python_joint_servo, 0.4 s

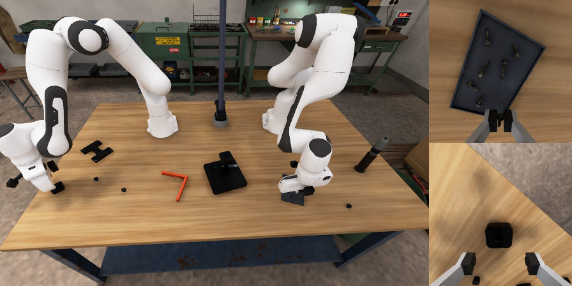R joints -52 30 5 121 -6 29 -170, 458 -778 64, 0 -1 -100, -79 -62 0, 65. L joints 7 24 0 136 -13 25 24, 545 304 47, -5 10 -99, -9 99 11, 8. Camera 991 -105 770, -72 5 -69, 6 100 1
right.servo_j([-0.908, 0.527, 0.094, 2.107, -0.101, 0.509, -2.969])
right.gripper.move(0.065)
left.servo_j([0.124, 0.414, -0.005, 2.368, -0.228, 0.428, 0.425])
left.gripper.move(0.008)

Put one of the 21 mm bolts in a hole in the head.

right.servo_j([-0.908, 0.527, 0.094, 2.108, -0.101, 0.509, -2.968])
left.servo_j([-0.018, 0.328, 0.195, 2.228, 0.189, 0.877, 0.319])
left.gripper.move(0.005)
